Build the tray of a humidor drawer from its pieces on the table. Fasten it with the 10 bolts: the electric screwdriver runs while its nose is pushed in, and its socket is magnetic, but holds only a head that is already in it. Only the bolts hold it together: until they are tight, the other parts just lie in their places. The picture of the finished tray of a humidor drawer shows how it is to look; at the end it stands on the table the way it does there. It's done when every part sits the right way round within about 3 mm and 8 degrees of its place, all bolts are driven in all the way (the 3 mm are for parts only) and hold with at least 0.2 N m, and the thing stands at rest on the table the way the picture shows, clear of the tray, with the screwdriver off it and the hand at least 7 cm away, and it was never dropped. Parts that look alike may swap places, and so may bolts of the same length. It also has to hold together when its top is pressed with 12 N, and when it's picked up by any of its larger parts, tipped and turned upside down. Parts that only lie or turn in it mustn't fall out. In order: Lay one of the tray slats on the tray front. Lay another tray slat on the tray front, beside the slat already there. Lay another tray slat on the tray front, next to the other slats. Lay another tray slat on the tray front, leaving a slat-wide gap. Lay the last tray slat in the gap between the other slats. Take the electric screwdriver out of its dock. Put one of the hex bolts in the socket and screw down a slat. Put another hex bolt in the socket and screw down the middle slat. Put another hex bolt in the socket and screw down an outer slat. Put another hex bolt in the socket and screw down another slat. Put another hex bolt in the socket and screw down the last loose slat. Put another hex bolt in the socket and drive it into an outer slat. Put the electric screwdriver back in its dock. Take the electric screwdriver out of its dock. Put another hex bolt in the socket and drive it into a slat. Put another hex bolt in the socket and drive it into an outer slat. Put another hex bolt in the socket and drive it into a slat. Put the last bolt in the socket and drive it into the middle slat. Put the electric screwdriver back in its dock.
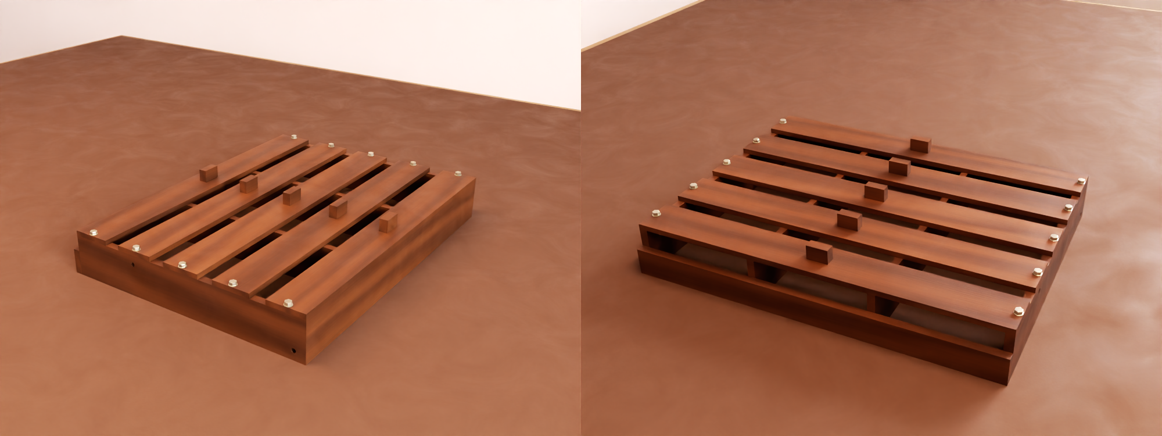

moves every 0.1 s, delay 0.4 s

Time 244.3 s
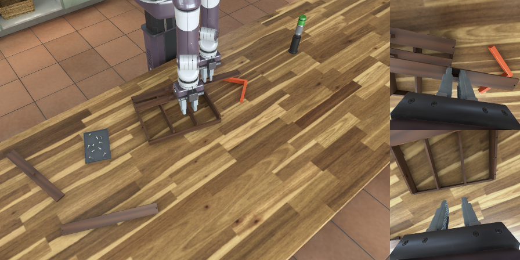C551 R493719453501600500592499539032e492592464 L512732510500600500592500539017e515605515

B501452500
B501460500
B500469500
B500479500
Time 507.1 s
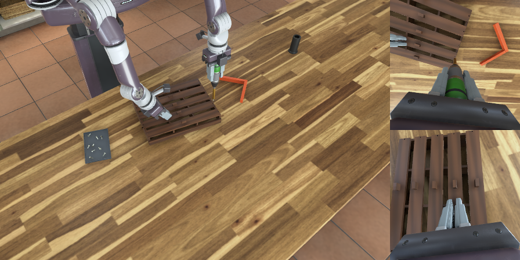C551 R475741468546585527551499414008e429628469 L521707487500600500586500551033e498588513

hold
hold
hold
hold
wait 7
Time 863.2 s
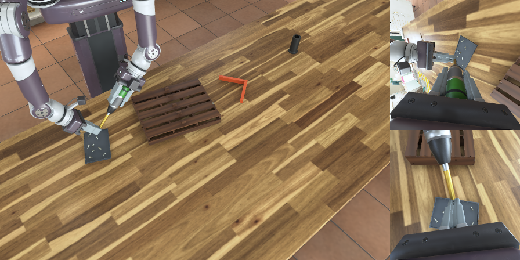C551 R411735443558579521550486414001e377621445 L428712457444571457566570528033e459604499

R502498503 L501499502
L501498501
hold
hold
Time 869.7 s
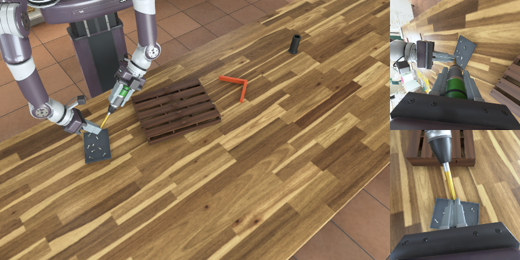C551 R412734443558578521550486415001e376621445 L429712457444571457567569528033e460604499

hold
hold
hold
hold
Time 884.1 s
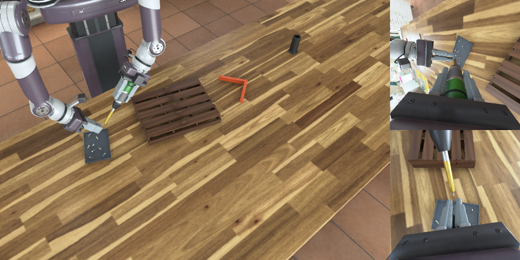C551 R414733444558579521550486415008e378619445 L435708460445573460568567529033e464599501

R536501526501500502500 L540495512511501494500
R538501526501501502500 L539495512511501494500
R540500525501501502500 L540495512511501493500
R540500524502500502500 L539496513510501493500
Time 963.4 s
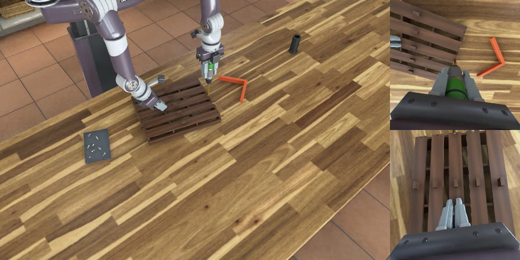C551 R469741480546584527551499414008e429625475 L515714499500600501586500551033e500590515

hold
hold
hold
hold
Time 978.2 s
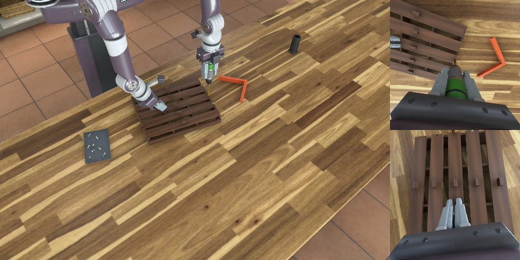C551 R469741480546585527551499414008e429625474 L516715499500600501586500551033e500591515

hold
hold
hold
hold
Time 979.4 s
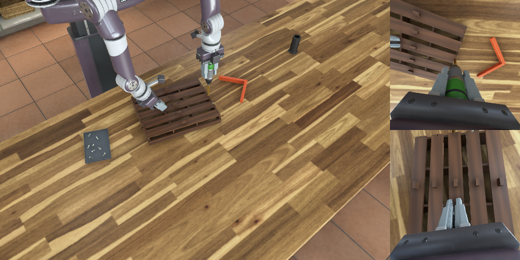C551 R469741480546585527551499414008e429625474 L516714499500600501586500551033e500591515

hold
hold
hold
hold
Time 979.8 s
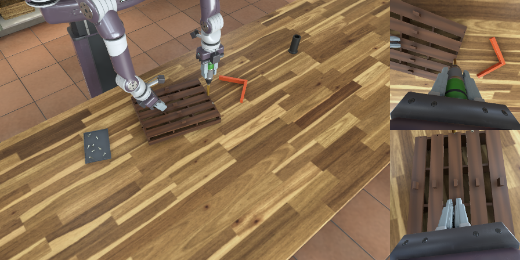C551 R469741480546584527551499414008e429625474 L515714499500600501586500551033e500591515

hold
hold
hold
hold
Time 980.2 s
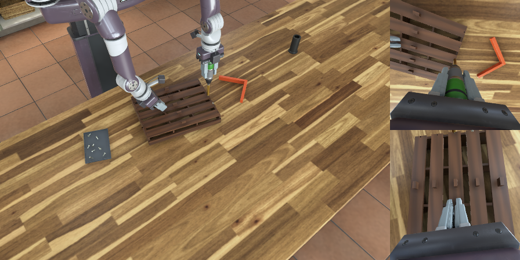C551 R469741480546585527551500414008e429625474 L515714499500600501586500551033e500591515

hold
hold
hold
hold
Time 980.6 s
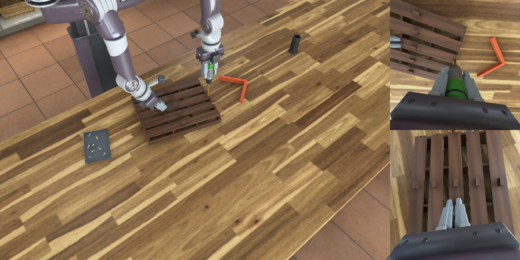C551 R469741480546585527551499414008e429625474 L515714499500600501586500551033e500591515

hold
hold
hold
hold
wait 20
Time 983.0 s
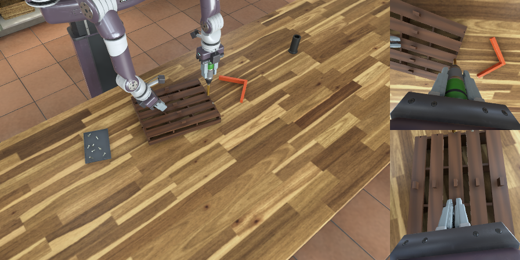C551 R469741480546585527551499414008e429625474 L515714499500600501586500551033e500591515

L499501500
hold
L499501500
L499502500
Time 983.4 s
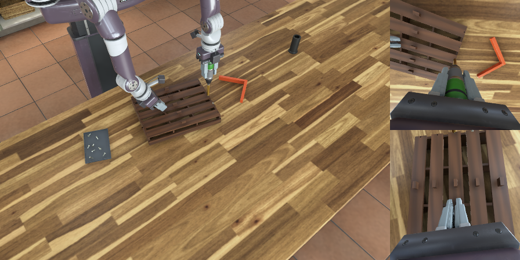C551 R469741480546585527551499414008e429625474 L515714499500600501586500551033e500591515

hold
hold
L498501500
hold
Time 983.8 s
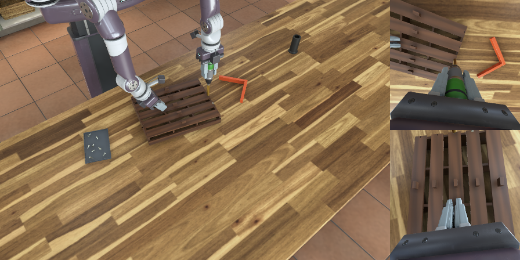C551 R469741480546585527551499414008e429625474 L515714499500600501586499551033e500591515

L499502500
hold
hold
hold
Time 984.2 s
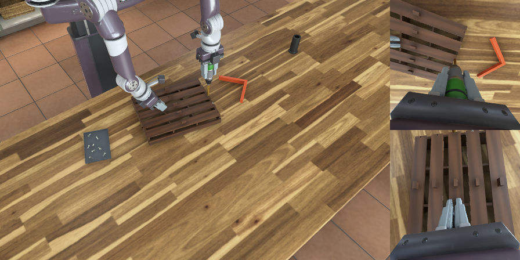C551 R469741480546585527551499414008e429625474 L515715499500600501586499551033e500591515

hold
hold
hold
L500502500
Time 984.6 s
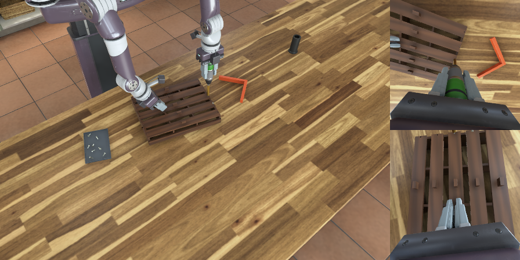C551 R469741480546585527551499414008e429625474 L515715499500600501586499551033e500591515

hold
L499502500
hold
hold
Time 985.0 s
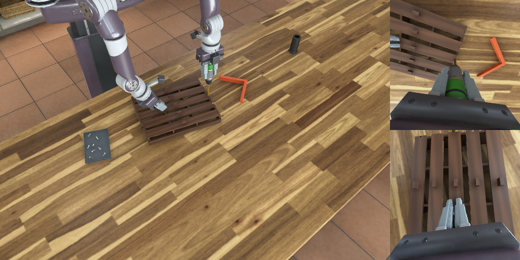C551 R469741480546585527551499414008e429625474 L515715499500600501586499551033e500591514

L498502500
hold
L499503501
hold
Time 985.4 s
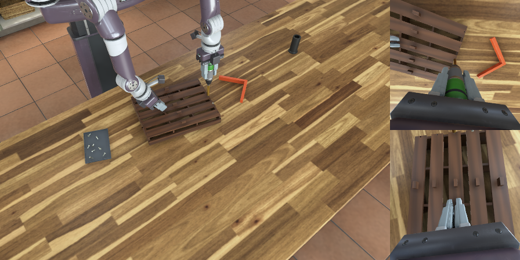C551 R469741480546585527551499414008e429625474 L515715499500600502586499551033e500592514

hold
hold
hold
L499503500
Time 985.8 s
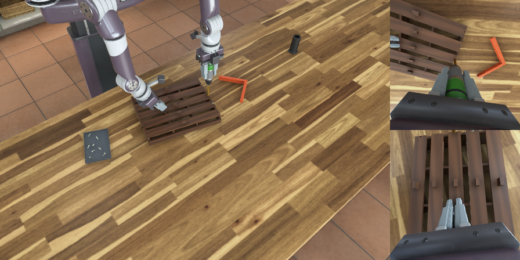C551 R469741480546585527551499414008e429625474 L515715499500600501586499551033e500592514

hold
hold
hold
hold
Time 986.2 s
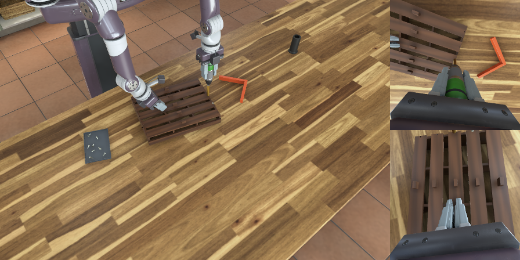C551 R469741480546585527551499414008e429625474 L515715499500600501586499551033e500592514

hold
hold
hold
hold
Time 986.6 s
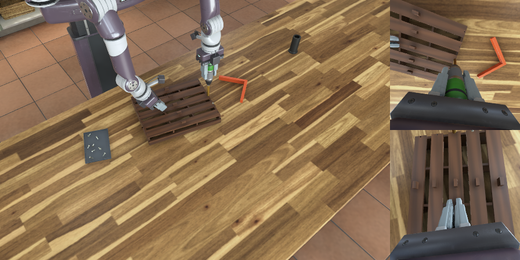C551 R469741480546585527551499414008e429625474 L515715499500600501586499551033e500592514

hold
hold
hold
hold
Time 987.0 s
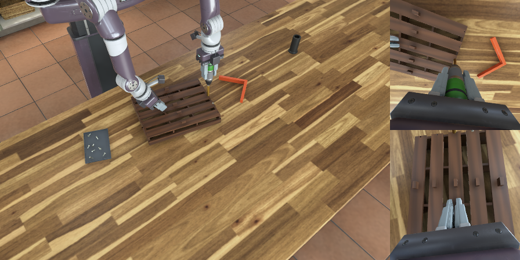C551 R469741480546585527551499414008e429625474 L516715499500600501586499551033e500592514

hold
hold
L499502501
hold
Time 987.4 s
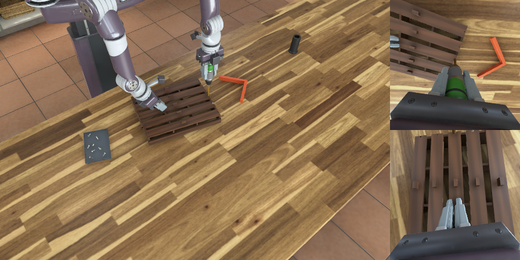C551 R469741480546585527551499414008e429625474 L516715499500600501586499551033e500592514

L499503501
L499503500
hold
hold
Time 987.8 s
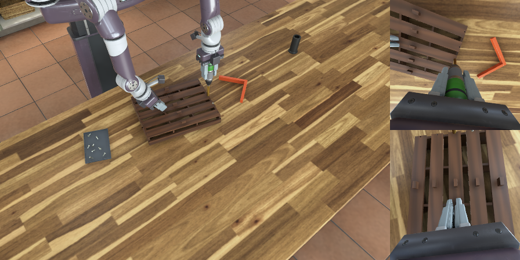C551 R469741480546585527551499414008e429625474 L516715499500600501586499551033e500592514

hold
L499502501
L499500501
L499498501
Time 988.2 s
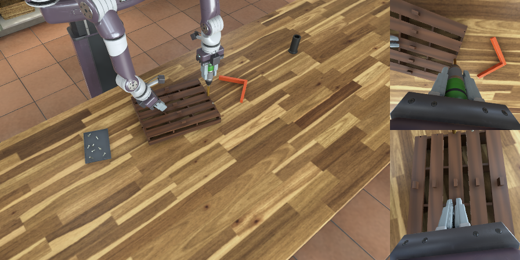C551 R469741480546585527551499414008e429625474 L516716499500600501586499551033e500592514

hold
L499500500
hold
hold
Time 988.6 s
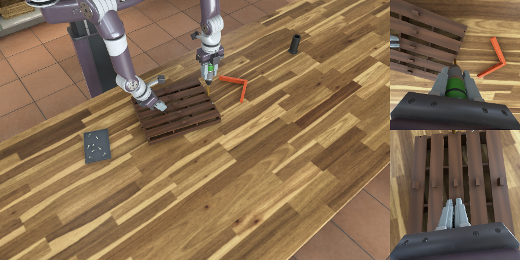C551 R469741480546585527551499414008e429625474 L516715499500600501586499551033e500592515

hold
hold
hold
hold
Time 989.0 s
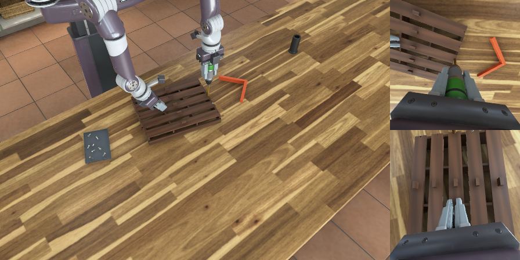C551 R469741480546585527551499414008e429625474 L516715499500600501586499551033e500591515

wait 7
L499500501
L498499501
hold
hold
hold
hold
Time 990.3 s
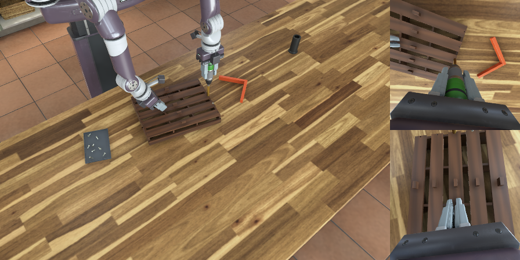C551 R469741480546585527551499414008e429625474 L516715499500600501586499551033e500591515

hold
hold
hold
hold
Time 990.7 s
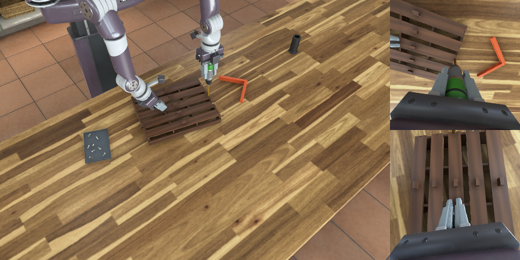C551 R469741480546585527551500414008e429625474 L515715499501600501586499551033e500591515

hold
hold
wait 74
L499499500
hold
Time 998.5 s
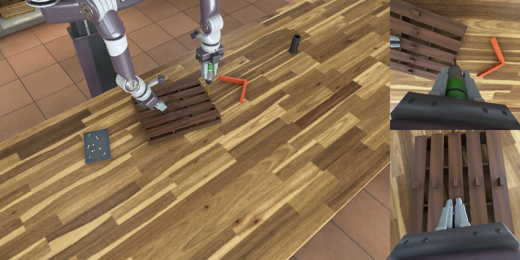C551 R469741480546585527551499414008e429625474 L515715499501600501586499551033e500591515

hold
hold
hold
hold
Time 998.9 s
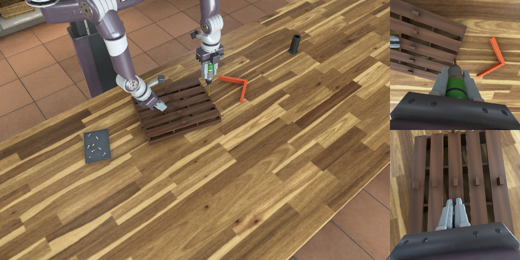C551 R469741480546585527551499414008e429625474 L516715499501600501586499551033e500591515

hold
hold
hold
hold
hold
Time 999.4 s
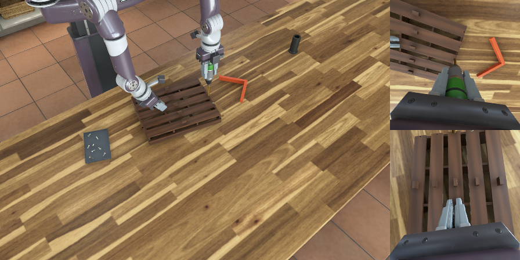C551 R469741480546585527551499414008e429625474 L516715499501600501586499551033e500591515

hold
hold
hold
hold
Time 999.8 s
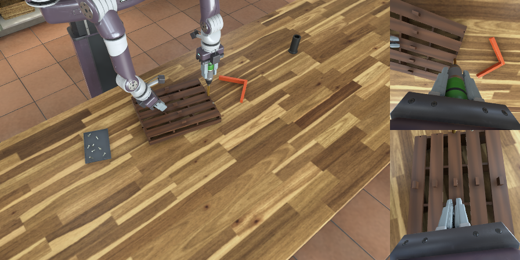C551 R469741480546585527551499414008e429625474 L516714499501600502586498551033e500591515

hold
hold
hold
hold
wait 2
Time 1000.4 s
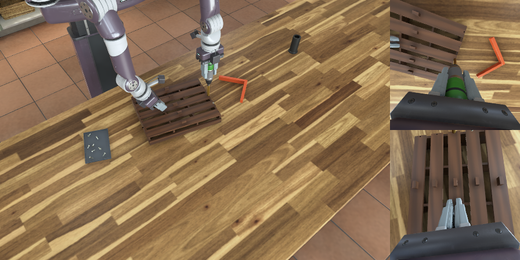C551 R469741480546585527551499414008e429625474 L516714499501600502586499551033e500591515

hold
hold
hold
hold
hold
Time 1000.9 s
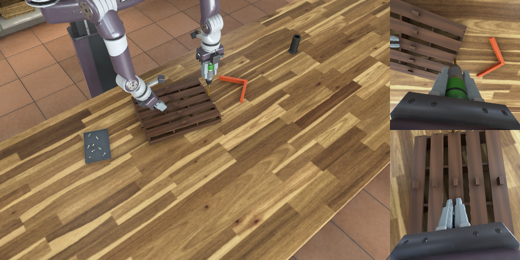C551 R469741480546585527551499414008e429625474 L516714499501600502586499551033e500591515

hold
hold
hold
hold
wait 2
